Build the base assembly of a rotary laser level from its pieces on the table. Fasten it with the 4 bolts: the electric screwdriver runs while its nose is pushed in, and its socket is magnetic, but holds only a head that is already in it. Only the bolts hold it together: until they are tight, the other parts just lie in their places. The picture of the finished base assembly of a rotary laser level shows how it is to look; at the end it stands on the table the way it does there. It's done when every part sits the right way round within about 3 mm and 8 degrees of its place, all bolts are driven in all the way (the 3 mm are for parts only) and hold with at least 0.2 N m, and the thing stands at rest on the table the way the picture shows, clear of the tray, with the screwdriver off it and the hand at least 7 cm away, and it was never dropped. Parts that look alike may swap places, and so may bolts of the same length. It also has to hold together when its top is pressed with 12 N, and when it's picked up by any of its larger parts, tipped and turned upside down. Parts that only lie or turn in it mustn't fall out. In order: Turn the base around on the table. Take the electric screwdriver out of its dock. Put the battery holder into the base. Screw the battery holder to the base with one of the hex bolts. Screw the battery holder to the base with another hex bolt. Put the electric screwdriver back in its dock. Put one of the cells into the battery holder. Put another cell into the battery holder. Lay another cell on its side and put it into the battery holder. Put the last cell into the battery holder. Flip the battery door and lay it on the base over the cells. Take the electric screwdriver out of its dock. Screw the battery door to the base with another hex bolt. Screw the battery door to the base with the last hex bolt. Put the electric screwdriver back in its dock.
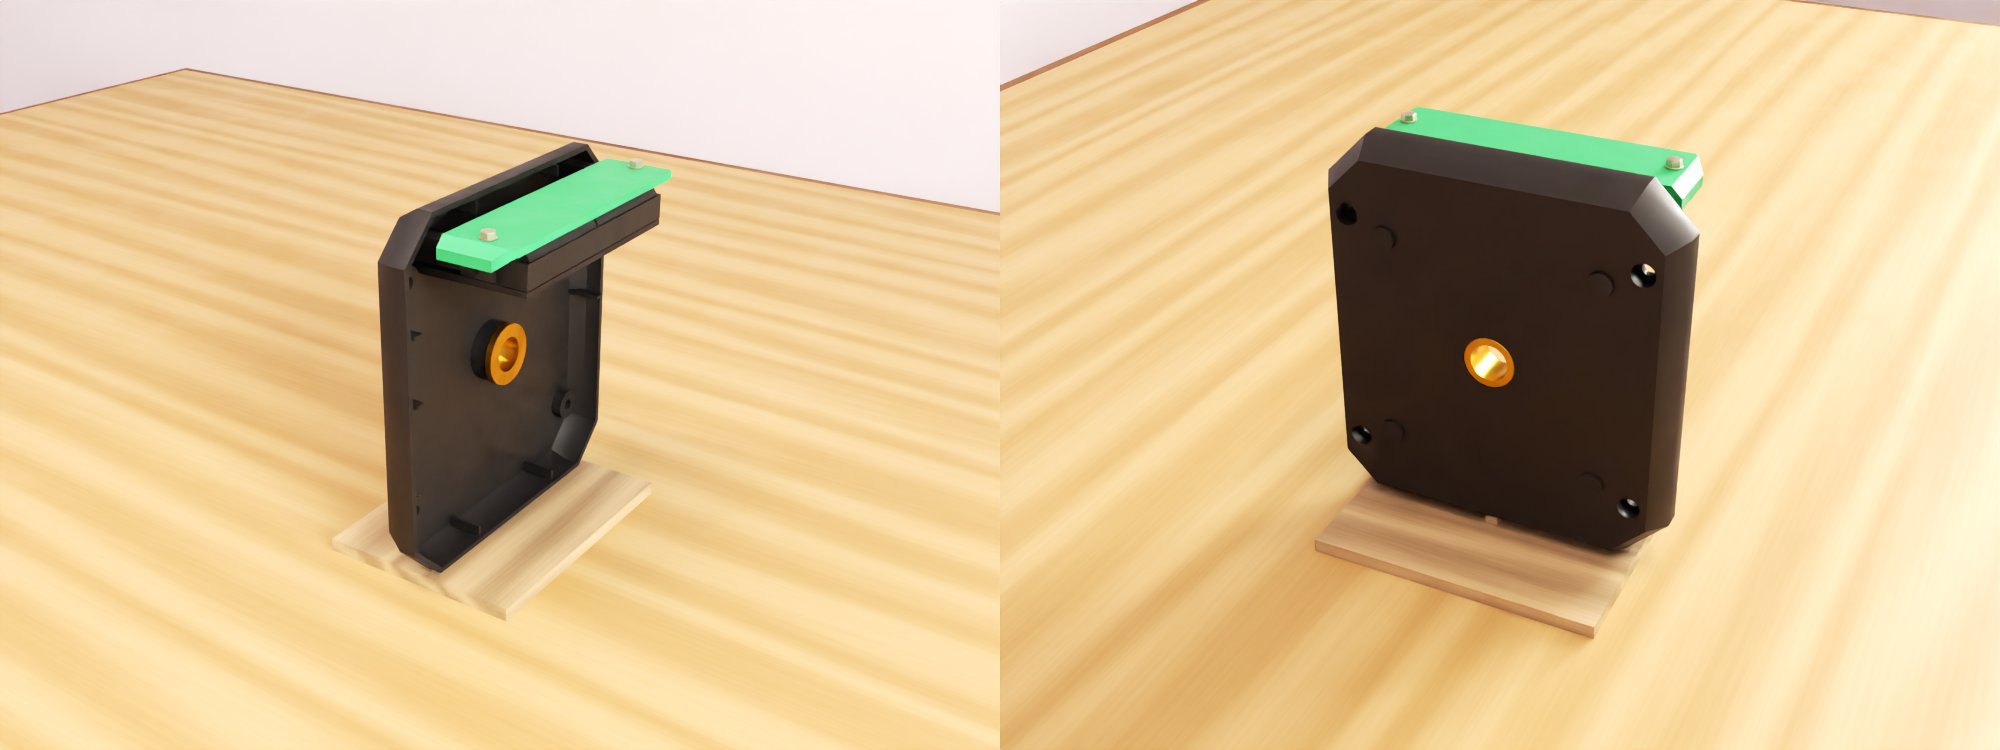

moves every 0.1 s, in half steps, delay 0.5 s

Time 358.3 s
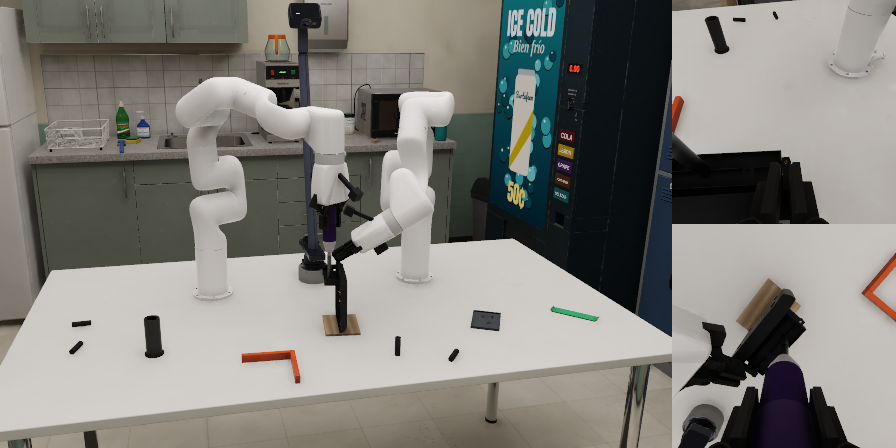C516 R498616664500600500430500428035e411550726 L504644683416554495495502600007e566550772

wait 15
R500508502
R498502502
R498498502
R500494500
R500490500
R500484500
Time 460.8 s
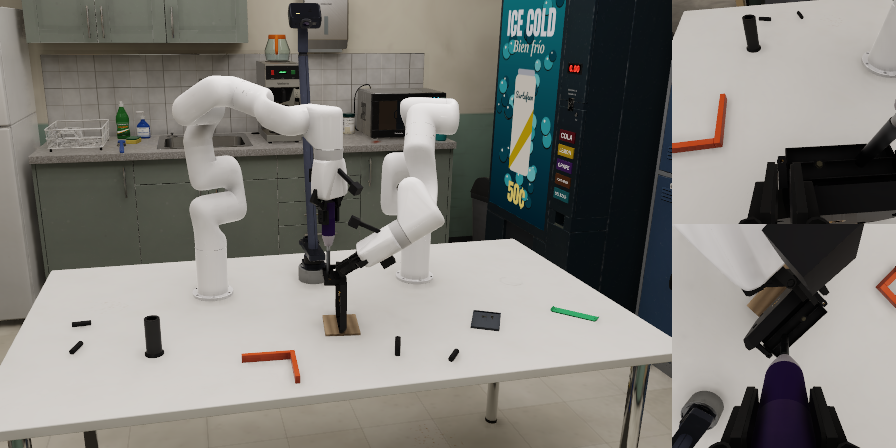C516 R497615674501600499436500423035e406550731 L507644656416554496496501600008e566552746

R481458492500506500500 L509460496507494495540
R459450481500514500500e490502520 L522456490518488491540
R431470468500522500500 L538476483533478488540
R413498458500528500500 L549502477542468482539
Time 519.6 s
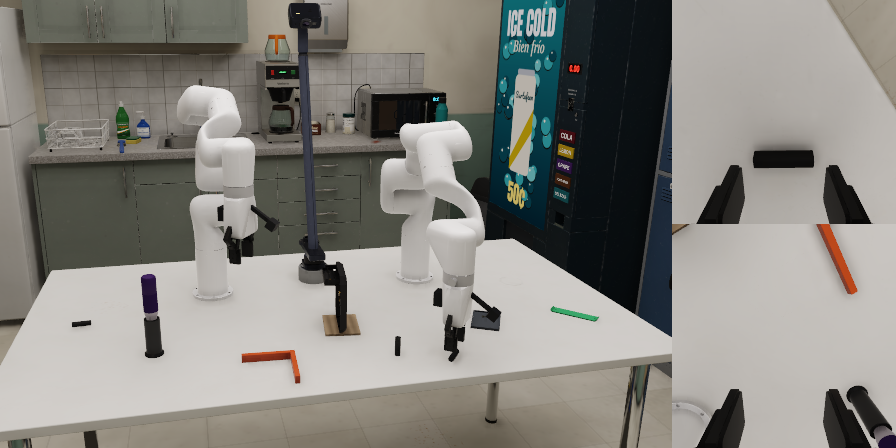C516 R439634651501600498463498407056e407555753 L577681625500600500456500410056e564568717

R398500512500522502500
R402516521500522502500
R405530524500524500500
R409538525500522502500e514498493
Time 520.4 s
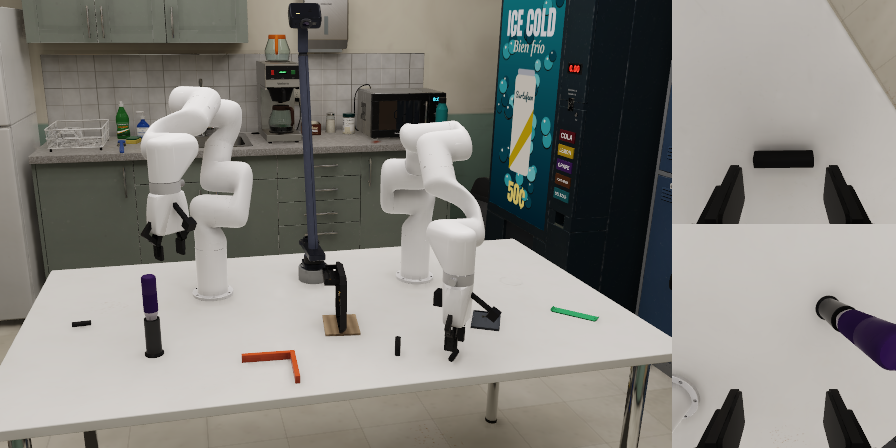C516 R392633648501600499431500428056e411555753 L577681625500600500456500410056e564568717

R411546525502520502500
R416552524500520502500
R420556521500520502500
R420564521500518502500
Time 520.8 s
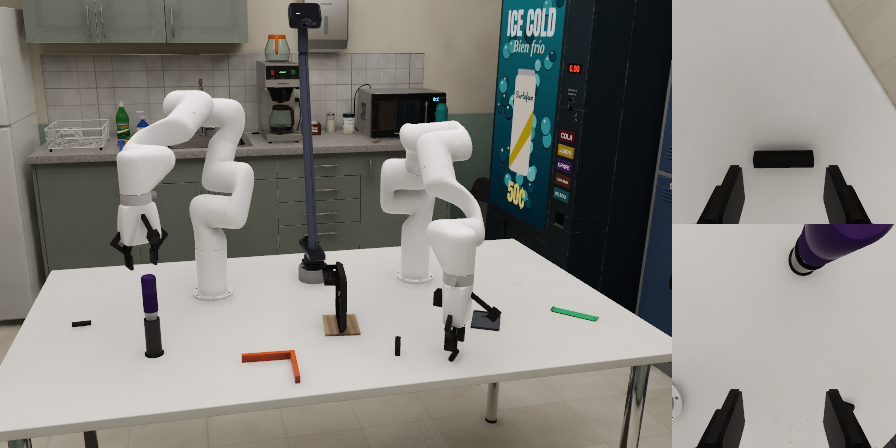C516 R374641653501600499421500438056e412554750 L577681625500600500456500410056e564568717

R421564519500518502500
R422564521500518502500
R429558516500516502500
R442558517500514502500
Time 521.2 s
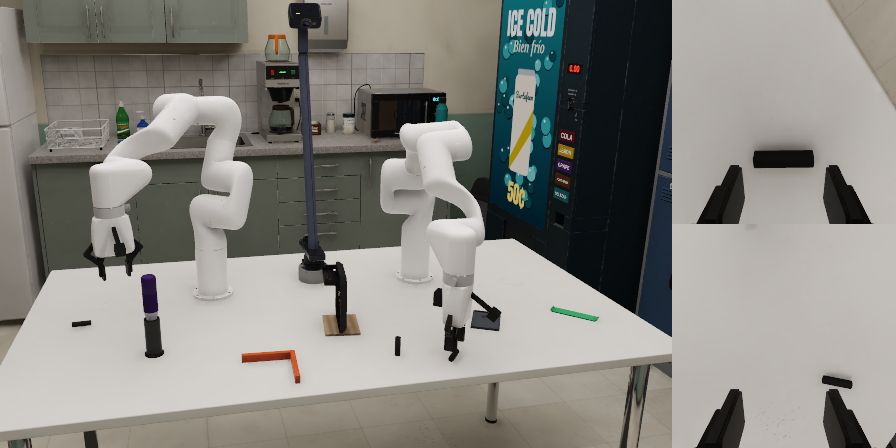C516 R354652659501600500412500452056e410552741 L577681625500600500456500410056e564568717

R461556511498508502500
R479552504498504502500
R494542499
R500524498500500502500
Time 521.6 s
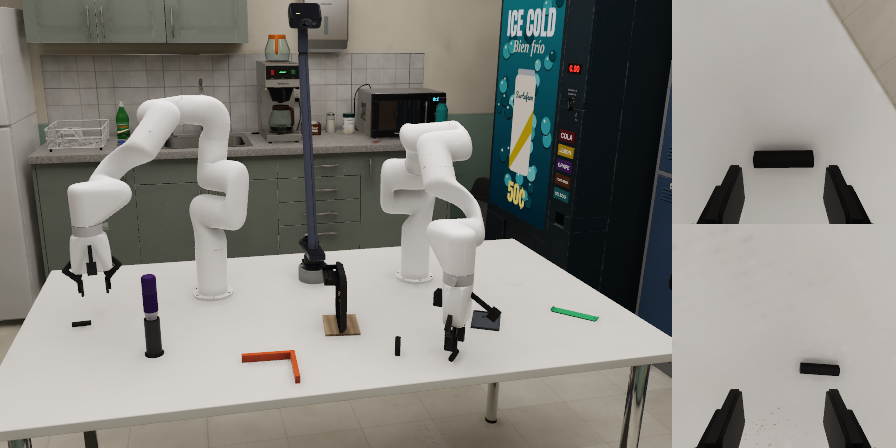C516 R337665664501600500407501464056e402550727 L577681625500600500456500410056e564568717

hold
hold
hold
hold
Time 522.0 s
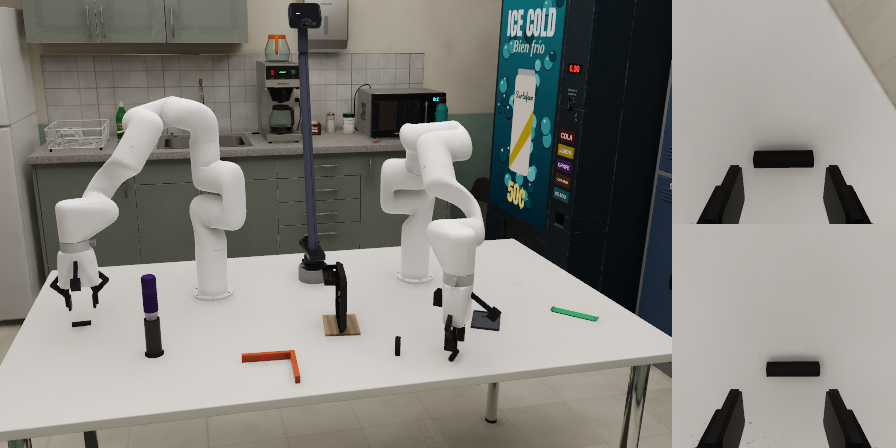C516 R328678667501600500404501471056e394552715 L577681625500600500456500410056e564568717

hold
hold
hold
hold
hold
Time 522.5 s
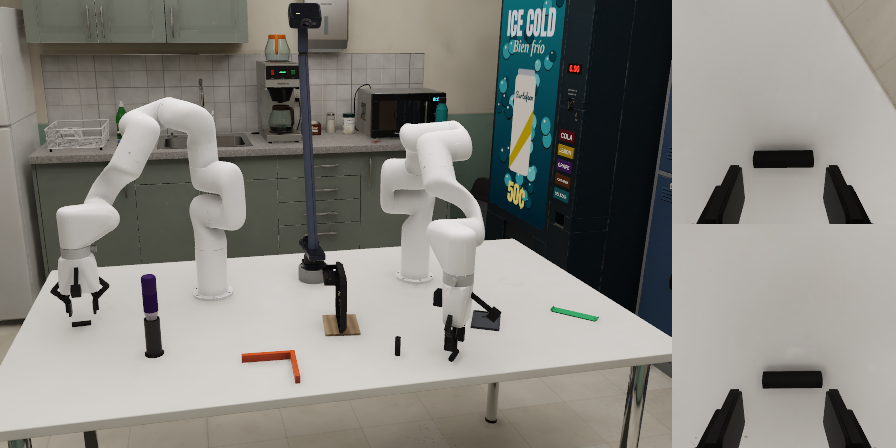C516 R328681667500600500404500471056e393552713 L577681625500600500456500410056e564568717

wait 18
L503502505
L509504514
L518508524500498500500
L520514524
L516516522
L511514518
L508510512
L503508507
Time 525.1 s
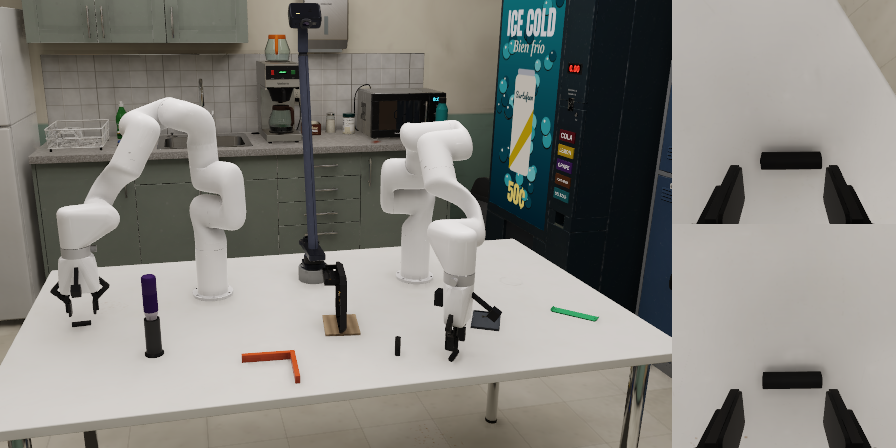C516 R328681666500600500404500471056e393552713 L578681627500600500456500410056e565567717

L500506502
hold
L500504500
L500504500
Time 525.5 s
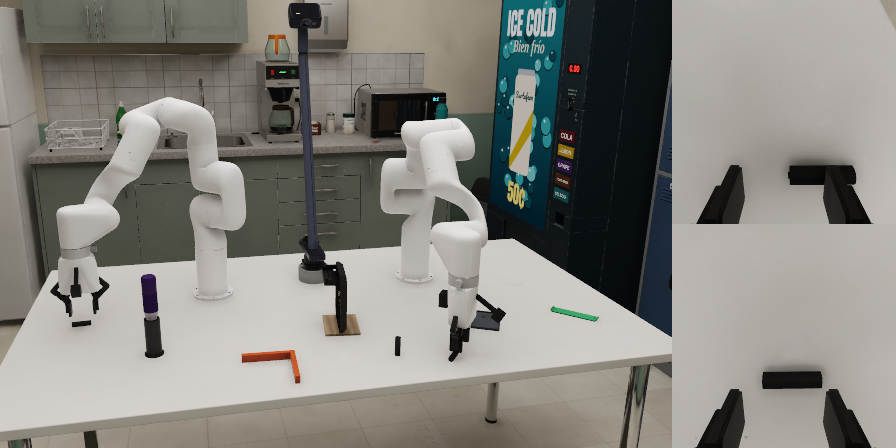C516 R328681666500600500404500471056e393552713 L582685632500600500457500410056e566566719

hold
L493504505
L491504506
L489504506
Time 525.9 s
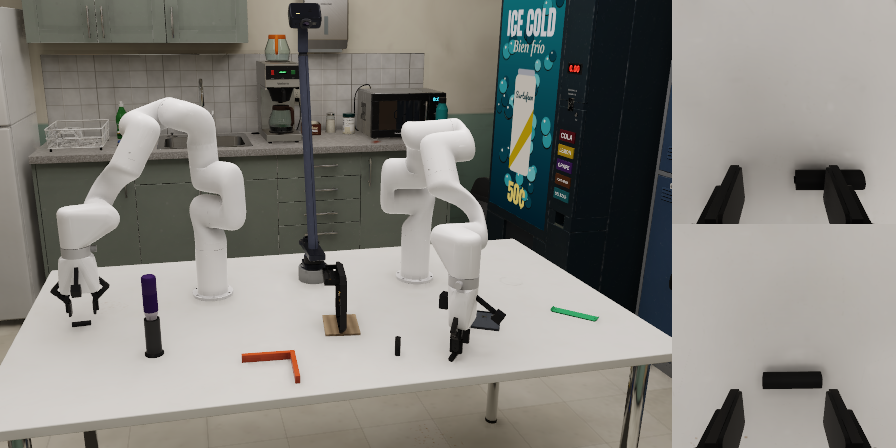C516 R328681666500600500404500471056e393552713 L582686632500600500457500410056e566566718

L491502504
L491502506
L489502506
L489504506
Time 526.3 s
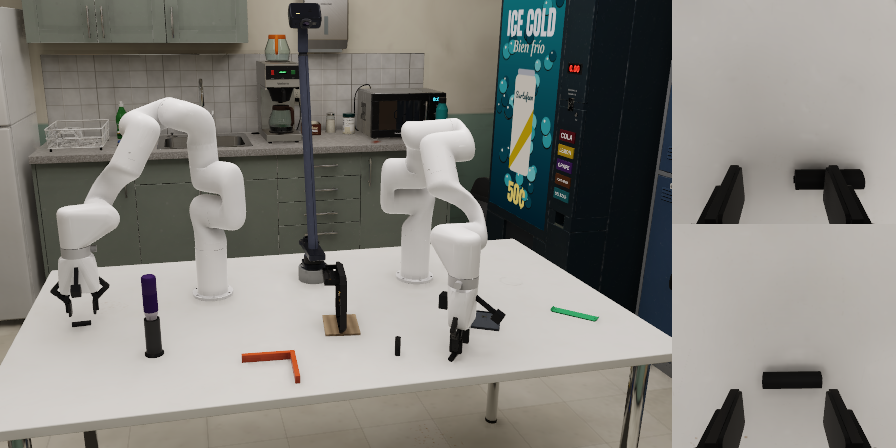C516 R328681666500600500404500471056e393552713 L581686633500600500457500410056e566566719

L491504504
hold
hold
L500502502
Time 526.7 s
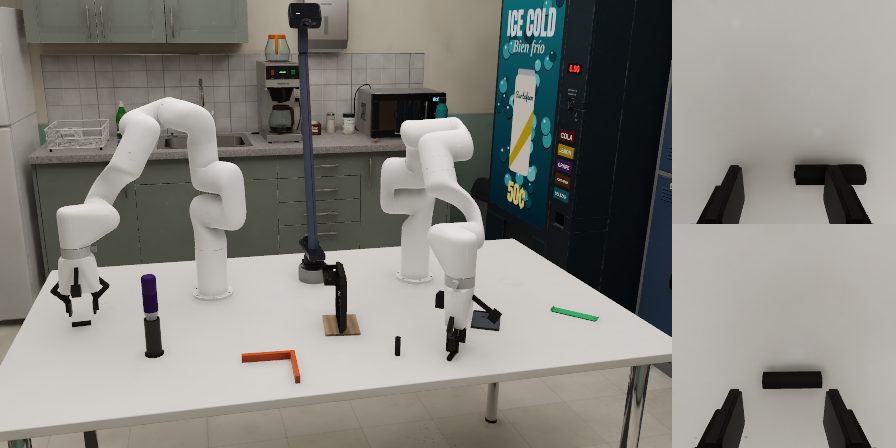C516 R328681666500600500404500471056e393552713 L579686633500600500457500410056e565565719

L500500502
L500498500
L500496500
L500494500
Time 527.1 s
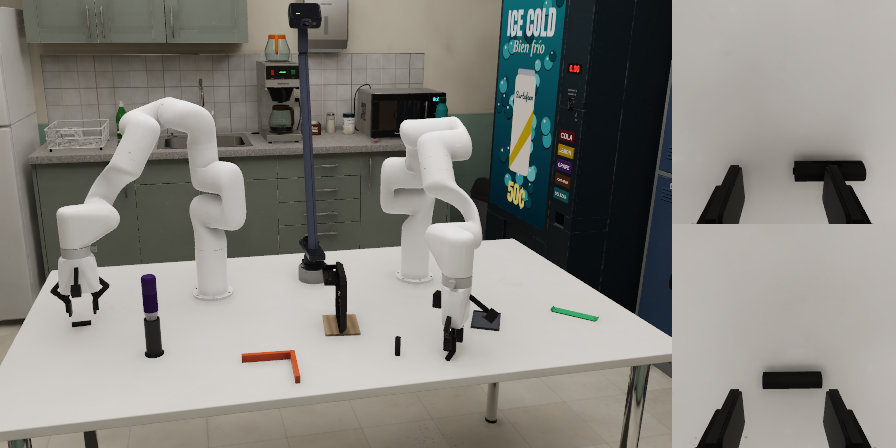C516 R328681666500600500404500471056e393552713 L578686634500600500457500410056e565565720

L498488491
L493484476
L487480463
L487480465
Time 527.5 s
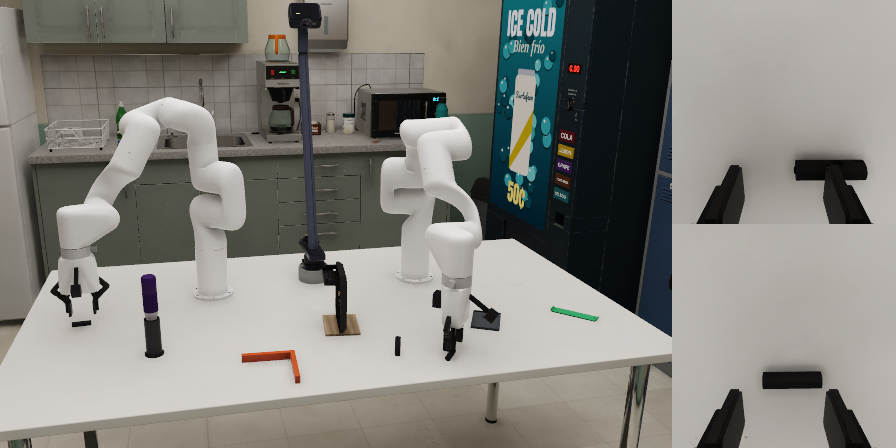C516 R328681666500600500404500471056e393552713 L578686634500600500457500410056e565565720

L491484472
L496492487
hold
hold
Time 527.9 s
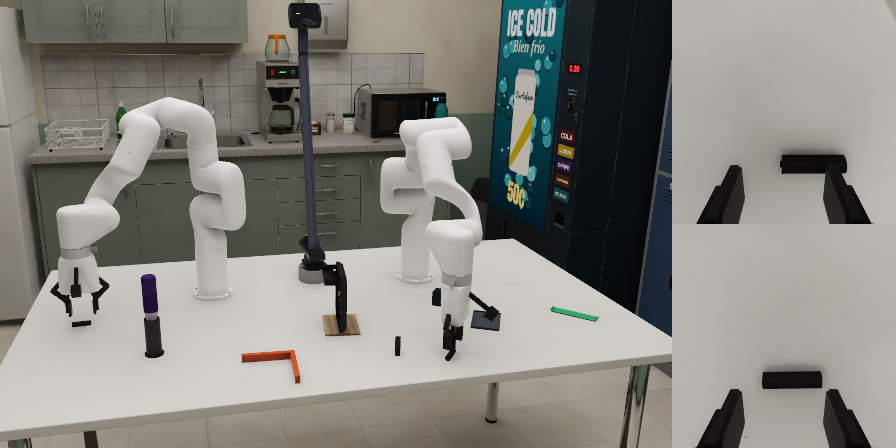C516 R328681666500600500404500471056e393552713 L577683631500600500457500410056e564565720

hold
hold
hold
hold
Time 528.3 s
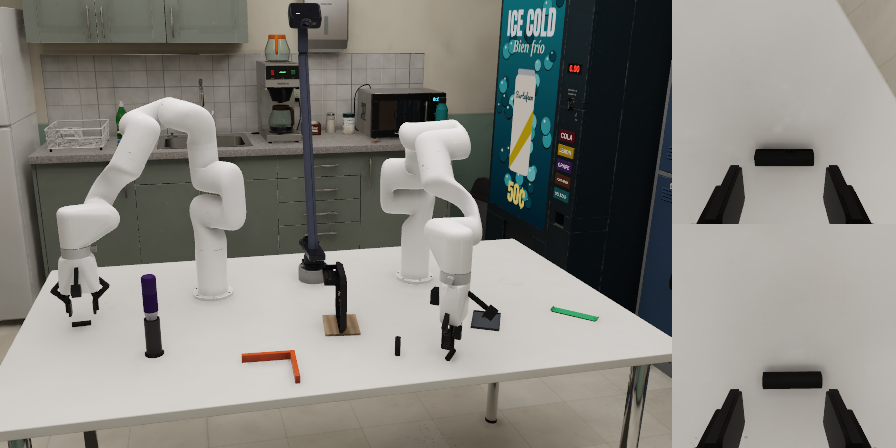C516 R328681666500600500404500471056e393552713 L575680626500600500457500410056e564567717

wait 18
L500504500497500495500
L500506500494500489500
L498508502491500482500
L498510502490498478500
L495512503489500475500
L495512503489500475500
L498508502490500478500
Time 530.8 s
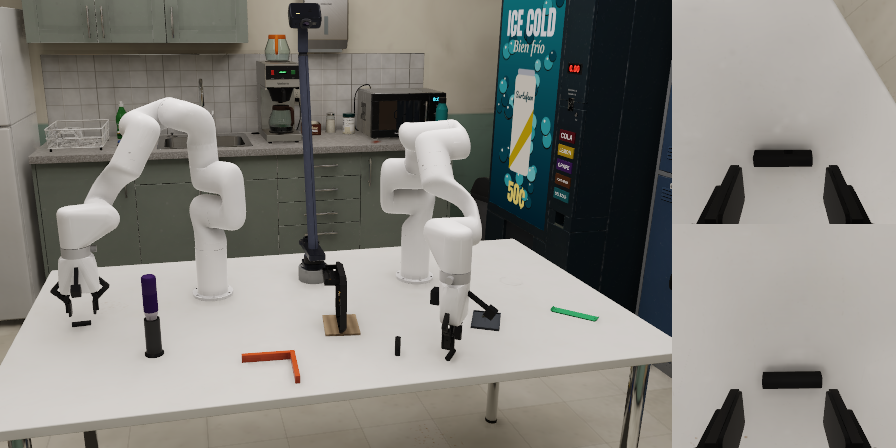C516 R328681667500600500404500471056e393552713 L575680626501600499457500410056e563567718

L496508501491500482500
L500512500493500486500
L504516499496500491500
L504514499
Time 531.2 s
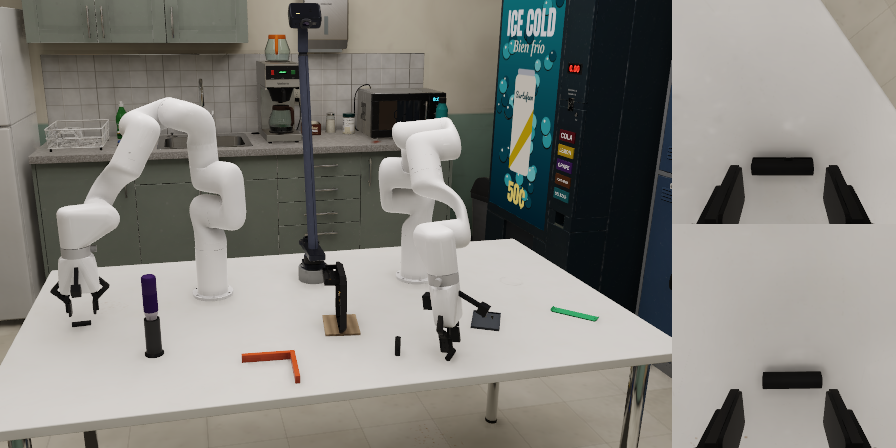C516 R328681666500600500404500471056e393552713 L575682626516598492457500410056e558566719

hold
L500500498
L500500500500500500488
L500500500
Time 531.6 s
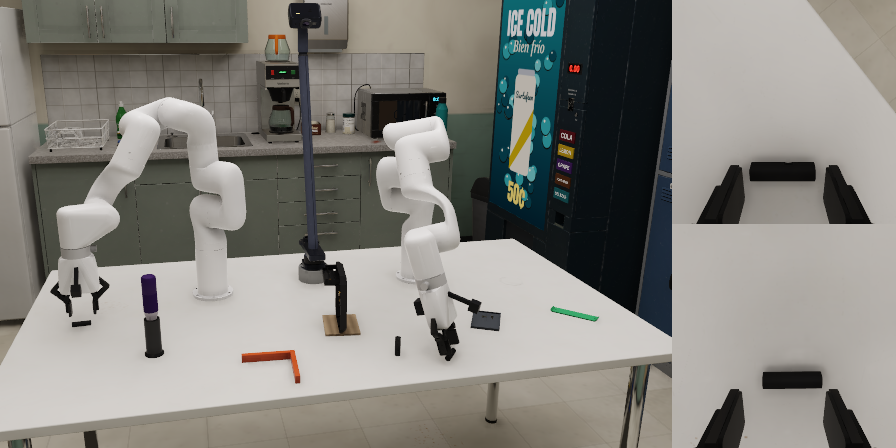C516 R328680666500600500404500471056e393552713 L574684626529595486457500410056e552567720

hold
hold
hold
hold
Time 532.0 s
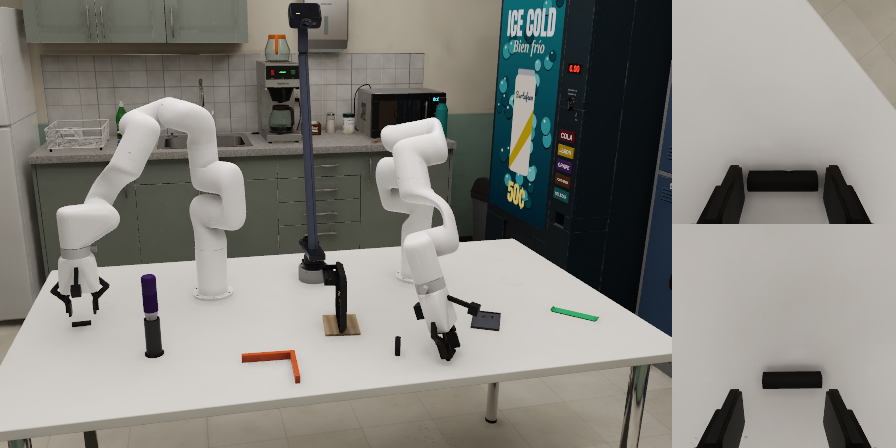C516 R328681666500600500404500471056e393552713 L575686626531594485457500410056e551568719

L500500500500500500494
hold
hold
hold
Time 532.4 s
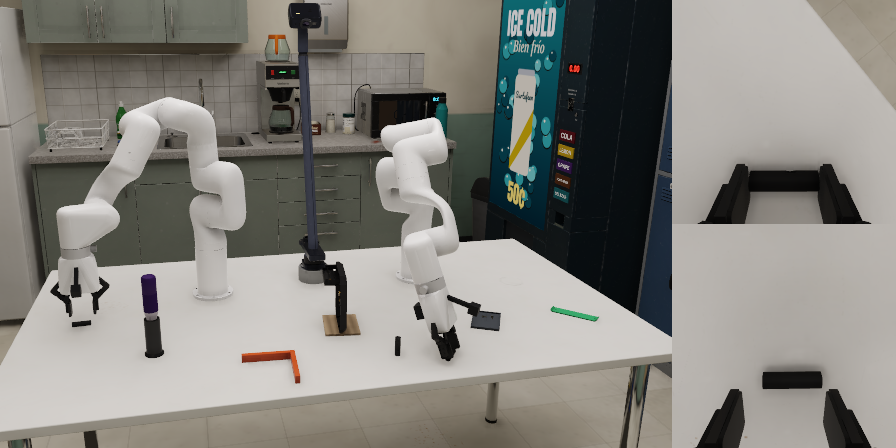C516 R328681666500600500404500471056e393552713 L575686626531594485457500410048e551568719

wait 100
R500492500500502500500 L500492500
R500472500500506500500 L498472502
R500460500500516500500 L488454508500496502500
R500470500500538500500 L467448520501492504500
R500490500500556498500 L446450534503490507500
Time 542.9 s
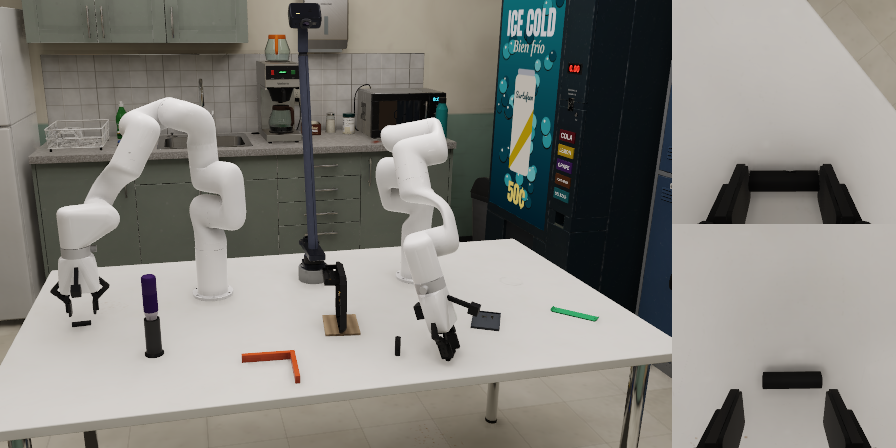C516 R328681666500600500404500471056e393552713 L575686626531594485457500410048e551568719

R498498500500566500500 L433446539504488509500
R498498500500570500500 L430442543504486511500
R500498500500570500500 L425442546504486511500
R498498498500570500500 L425444546506486509500
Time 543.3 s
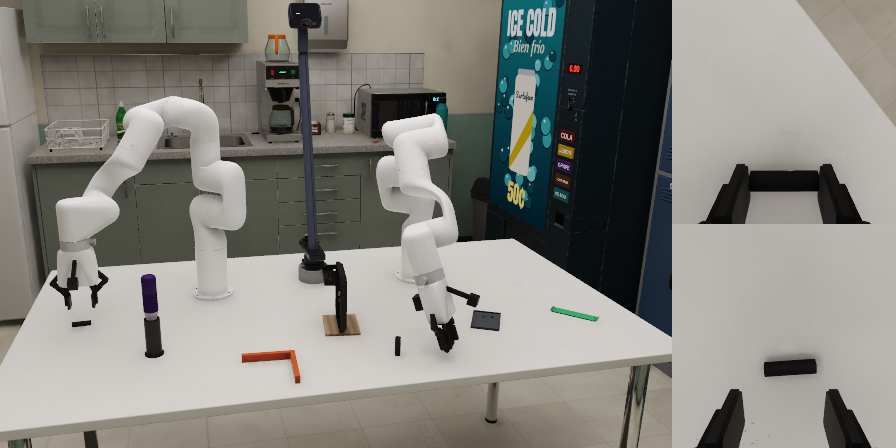C516 R328675667500600500402500481056e395551717 L573679627530594486459499409048e552565722

R498498498500570500500 L427448547506486509500
R498500500500572500500 L425446546504486509500
R498500500500570500500 L425448546507486507500
R498500498500570500500 L423446546506486509500
